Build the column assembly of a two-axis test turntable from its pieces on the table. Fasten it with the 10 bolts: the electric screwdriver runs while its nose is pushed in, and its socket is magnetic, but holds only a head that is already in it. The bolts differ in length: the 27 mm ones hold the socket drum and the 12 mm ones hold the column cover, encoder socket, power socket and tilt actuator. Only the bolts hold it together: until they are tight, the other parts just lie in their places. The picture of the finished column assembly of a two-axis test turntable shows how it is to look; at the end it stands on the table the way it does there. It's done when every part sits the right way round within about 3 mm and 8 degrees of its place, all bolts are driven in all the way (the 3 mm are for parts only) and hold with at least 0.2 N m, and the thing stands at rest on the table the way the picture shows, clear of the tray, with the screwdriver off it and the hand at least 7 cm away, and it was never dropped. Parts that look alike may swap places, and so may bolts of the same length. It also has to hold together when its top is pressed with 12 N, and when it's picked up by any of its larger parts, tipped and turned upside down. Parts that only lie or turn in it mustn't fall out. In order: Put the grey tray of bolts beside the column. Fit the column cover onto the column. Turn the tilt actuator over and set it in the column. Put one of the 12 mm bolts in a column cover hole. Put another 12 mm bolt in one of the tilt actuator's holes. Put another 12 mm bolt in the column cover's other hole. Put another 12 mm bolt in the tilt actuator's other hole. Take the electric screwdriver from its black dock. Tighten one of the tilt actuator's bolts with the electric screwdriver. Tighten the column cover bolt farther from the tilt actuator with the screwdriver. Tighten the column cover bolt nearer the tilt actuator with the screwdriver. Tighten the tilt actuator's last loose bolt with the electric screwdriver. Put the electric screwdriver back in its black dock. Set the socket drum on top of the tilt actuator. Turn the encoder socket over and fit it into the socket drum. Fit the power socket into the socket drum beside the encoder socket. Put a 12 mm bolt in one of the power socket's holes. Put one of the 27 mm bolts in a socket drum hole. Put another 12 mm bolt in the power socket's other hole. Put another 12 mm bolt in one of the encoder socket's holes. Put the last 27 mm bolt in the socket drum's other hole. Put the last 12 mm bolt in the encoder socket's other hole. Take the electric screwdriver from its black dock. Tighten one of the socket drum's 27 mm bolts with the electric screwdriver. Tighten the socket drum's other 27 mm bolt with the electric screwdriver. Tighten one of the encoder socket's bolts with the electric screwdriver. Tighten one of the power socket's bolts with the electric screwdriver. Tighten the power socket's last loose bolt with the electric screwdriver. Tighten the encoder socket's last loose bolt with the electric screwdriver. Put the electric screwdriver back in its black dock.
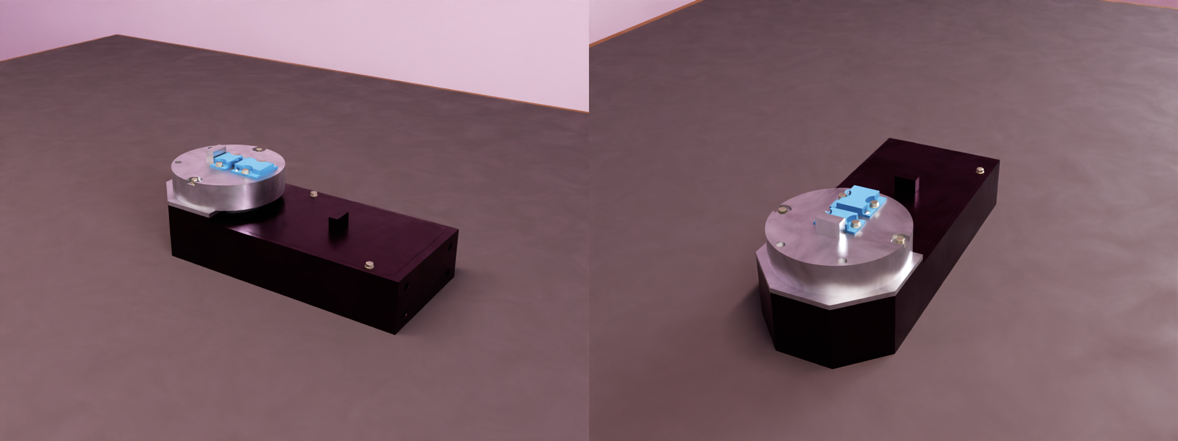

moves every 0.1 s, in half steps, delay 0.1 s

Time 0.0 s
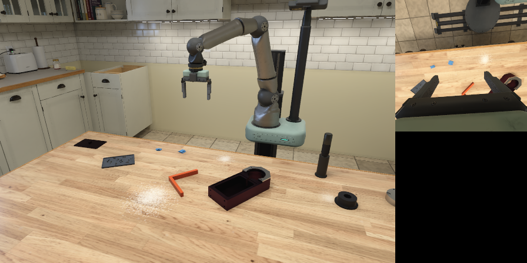C523 R498581554501600500594499467110e575504598

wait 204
R500498500
R500494500
R500492500
R500492500
R500492500
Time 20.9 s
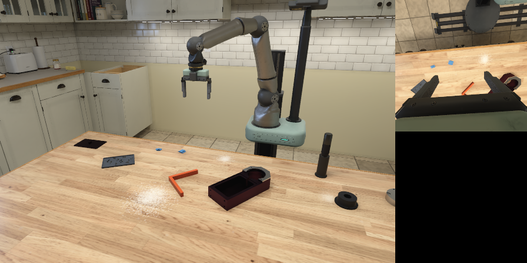C523 R498579554501600500594499467110e575504598

R500492500
hold
hold
R500500500
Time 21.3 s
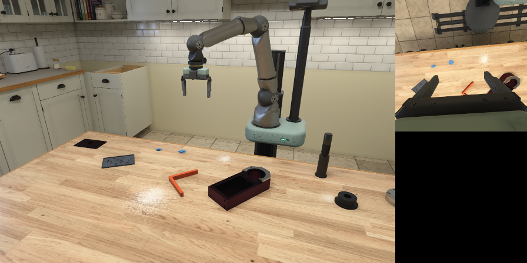C523 R498578554501600500594499467110e575504599

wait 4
B500499500
B500494500
B500485500
B500474500
B500463500
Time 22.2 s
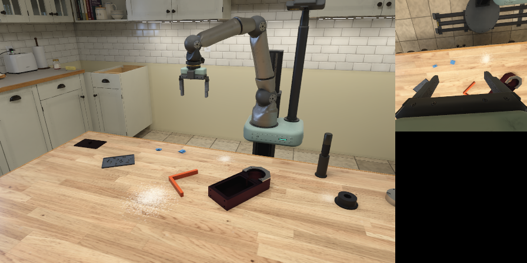C523 R492578556501600500594499467110e569504601

B500455500
B500448500
B500443500
B500438500
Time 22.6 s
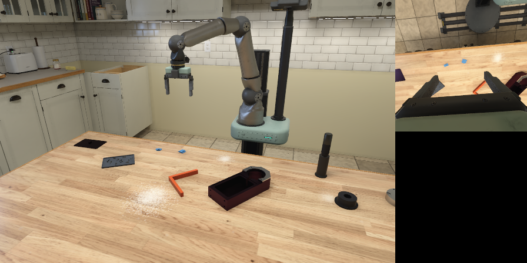C523 R468578565501600500594499467110e548504608

B500436500
B500435500
B500436500
B500438500
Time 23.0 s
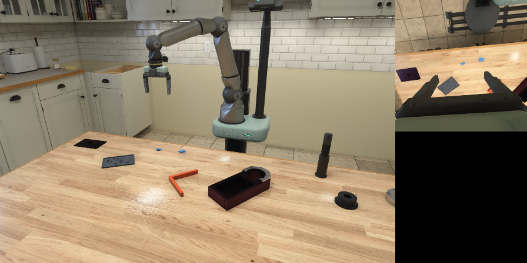C523 R443578574501600500594499467110e521504618

B500442500
B500447500
B500454500
B500463500
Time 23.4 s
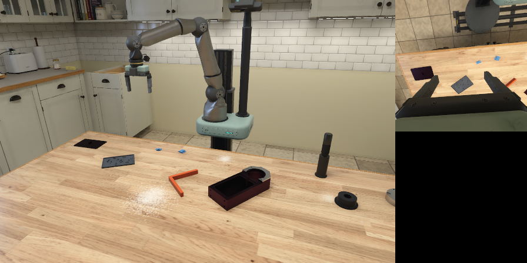C523 R421578582501600500594499467110e498504626

B500472500
B500482500
B500492500
hold
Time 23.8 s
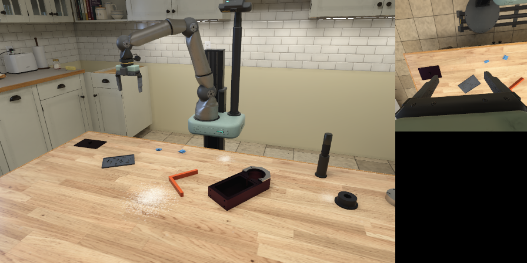C523 R412578585501600500594499467110e489504629

hold
hold
hold
hold
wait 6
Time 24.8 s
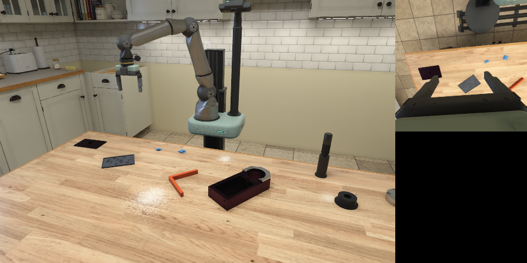C523 R413578585501600500594499467110e490504629

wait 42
R499502498
R498510492500504500500
R497520481500510500500
R494534467500514500500
R492546454500520500500
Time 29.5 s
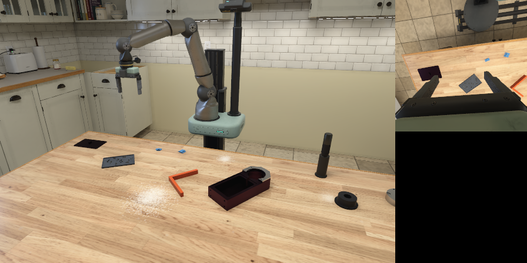C523 R412583581501600500592499461110e487505627

R490558442500526500500
R490566433501530502500
R489570429501532502500
R489570429498534501500
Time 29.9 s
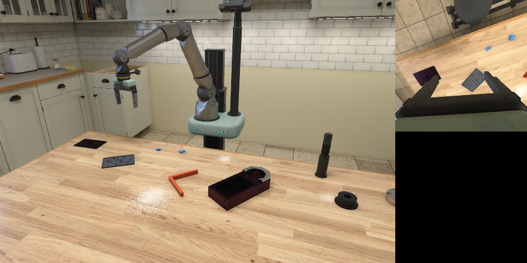C523 R409599564501600500579500438110e478510617

R489570431498534501500
R489570431500534500500
R489572431500534500500
R489572434498534501500
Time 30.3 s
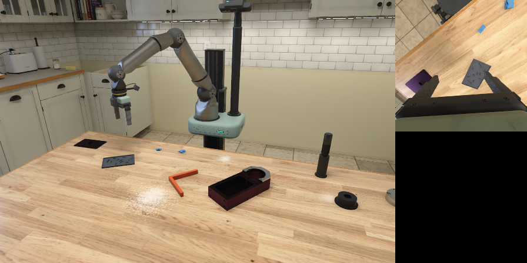C523 R407615549501600500559500419110e470519605

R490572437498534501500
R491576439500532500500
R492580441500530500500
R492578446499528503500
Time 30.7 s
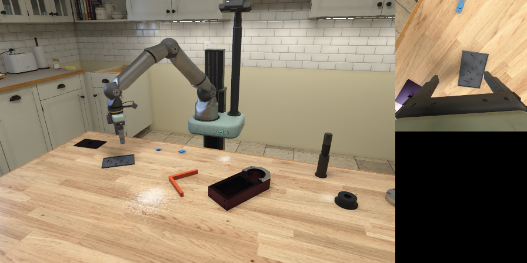C523 R405632536501600501538500407110e464531592

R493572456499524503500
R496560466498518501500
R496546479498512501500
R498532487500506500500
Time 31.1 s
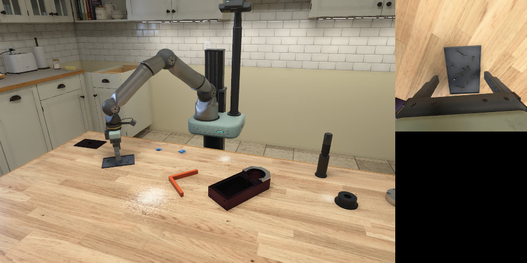C523 R405644529501600500526500403110e461541583

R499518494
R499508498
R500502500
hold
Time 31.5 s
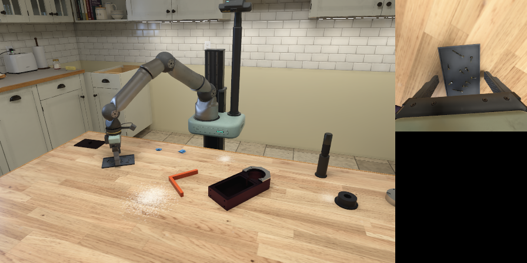C523 R404647528501600500525500403110e460543582

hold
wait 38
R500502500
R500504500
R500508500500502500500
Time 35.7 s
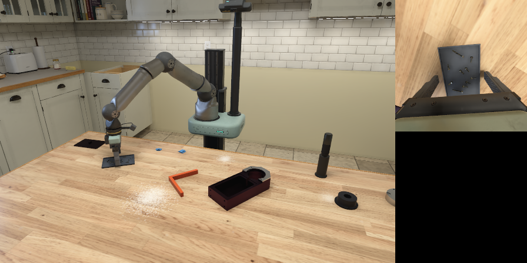C523 R404647528501600500525500403110e460543582

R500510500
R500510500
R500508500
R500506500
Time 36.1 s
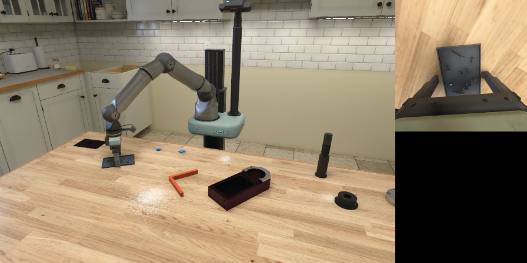C523 R404649528501600500525500403110e460544582

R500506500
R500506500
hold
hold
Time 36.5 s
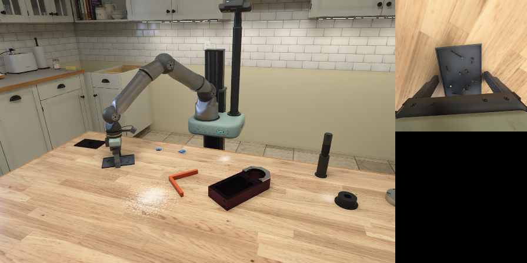C523 R404650528501600500525500403110e459544581

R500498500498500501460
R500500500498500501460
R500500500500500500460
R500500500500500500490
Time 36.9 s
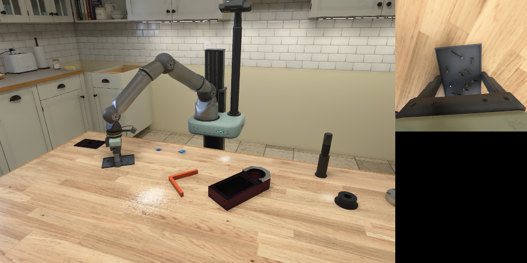C523 R404650528500600500525500403096e459544582

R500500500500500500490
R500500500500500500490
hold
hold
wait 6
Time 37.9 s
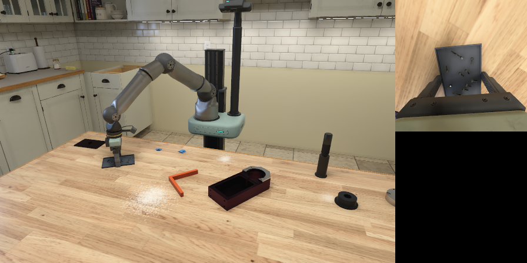C523 R404650528500600500525500403096e459544582

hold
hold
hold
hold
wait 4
